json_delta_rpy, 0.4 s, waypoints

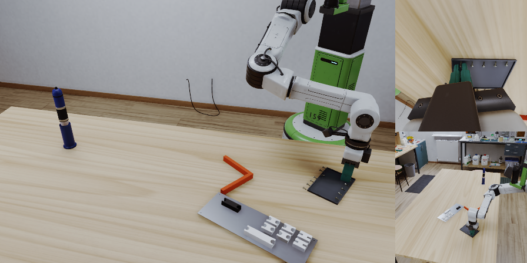R 601 446 18, 0 -1 -100, 94 34 0, 6. Base. Camera 1517 776 721, -56 -64 -53, -75 66 0

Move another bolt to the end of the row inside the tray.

{"arm": {"position": {"x": 0.3, "y": 0.1, "z": -1.4}, "rotation": {"roll": 0.0, "pitch": -0.1, "yaw": -0.2}, "grip": 0.12}}
